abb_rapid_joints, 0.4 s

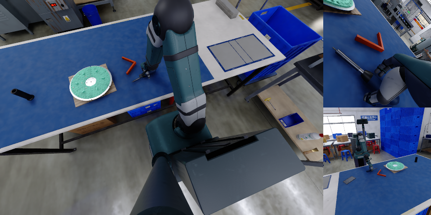R joints -9 31 125 -13 -4, 550 87 21, 0 -4 -100, 98 20 -1, 58, tips 15 10 124, 21 83 126, 4 83 125. Torso joints 544. Base. Camera -7 155 710, 34 -12 -93, -33 -95 0
MoveAbsJ [-8.6,31.0,125.1,-13.1,-3.8], vmax, fine, tool0;
g_MoveTo 58.1;
Set_thumb [15.2,10.4,124.1];
Set_index [20.7,83.5,125.5];
Set_middle [4.3,83.3,125.4];
Set_torso [544.2];
Set_base [0.0,0.0,0.0];

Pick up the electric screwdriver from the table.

MoveAbsJ [-8.7,31.0,125.1,-13.1,-3.8], vmax, fine, tool0;
g_MoveTo 46.0;
Set_thumb [15.2,17.3,124.1];
Set_index [20.7,78.5,125.5];
Set_middle [4.4,78.3,125.4];
